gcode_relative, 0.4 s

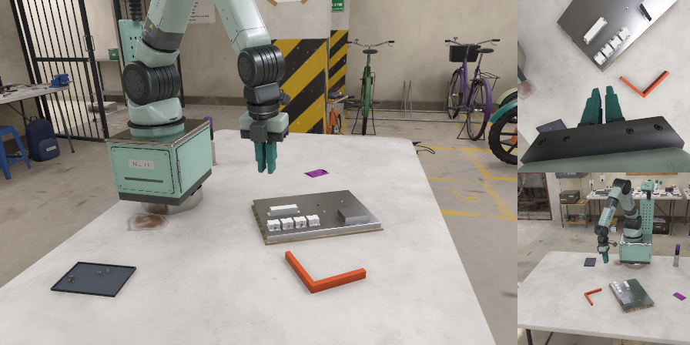R 363 -190 978, 1 11 -99, 99 -12 0, 12. Camera 550 -932 1271, -25 89 -37, 97 26 -2

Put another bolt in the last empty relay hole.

G91 G1 X-38.6 Y-26.2 Z38.0 A-7.6 B1.2 C-14.4 S12.1
